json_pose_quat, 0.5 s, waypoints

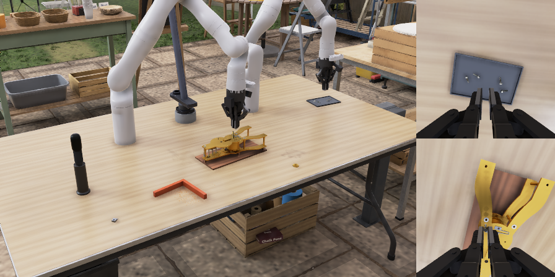R 380 22 124, 0 0 -100, 95 33 0, 6. L 182 715 91, 9 0 -100, 8 -100 1, 10. Camera 1775 -953 876, -77 47 -44, 52 85 -1
{"right": {"position": [0.380, 0.022, 0.124], "rotation": [0.001, -0.581, -0.814, 0.001], "gripper": 0.006}, "left": {"position": [0.182, 0.715, 0.091], "rotation": [0.002, 0.998, 0.041, 0.047], "gripper": 0.010}}

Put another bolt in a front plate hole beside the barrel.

{"right": {"gripper": 0.000}, "left": {"position": [0.175, 0.750, 0.084], "rotation": [0.001, 0.995, 0.101, 0.001]}}
